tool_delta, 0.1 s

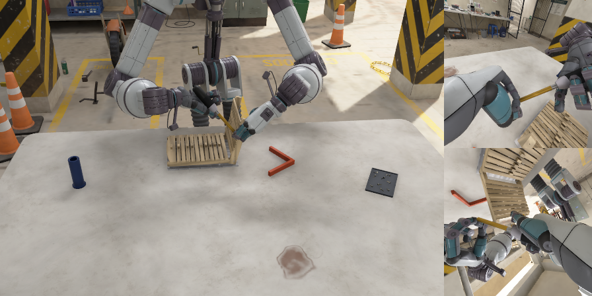R 13 656 1359, 97 -25 6, 9 53 84, 0, tips 84 118 98, 32 63 104, 7 52 90. L 53 784 1299, -59 74 33, 39 -10 92, 0, tips 24 -51 133, 27 -67 137, 9 -55 79. Base. Camera 966, 0 54 84, 100 0 0

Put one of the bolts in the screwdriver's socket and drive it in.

R500500501500499500500t500500501i500499496m500501494 L495500499500500500500t502498499i501503497m500501504 B500500500
